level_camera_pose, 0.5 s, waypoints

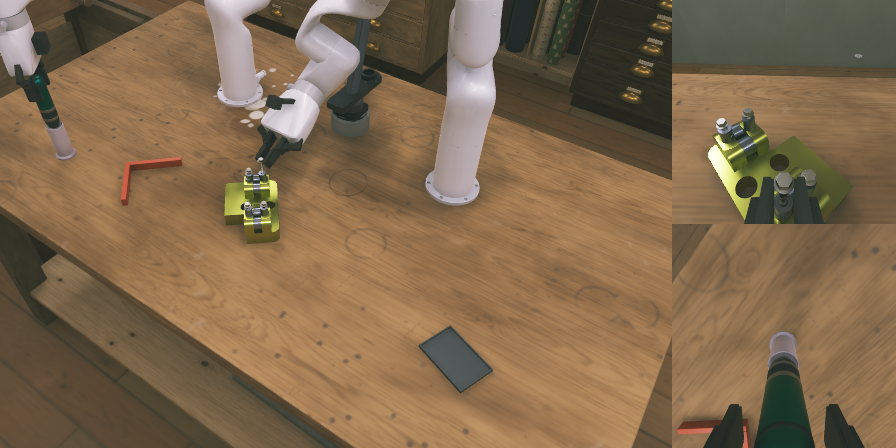R -666 746 1145, 0 100 1, -12 -1 99, 56. L -143 831 1008, -51 45 -73, -82 -2 57, 14. Camera 947, 0 72 69, 100 -1 0
R333686536500600501488499599056 L464708502449545427418498557014

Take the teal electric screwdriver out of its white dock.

R333689536500600501488499599016 L464708502449545427418498557006
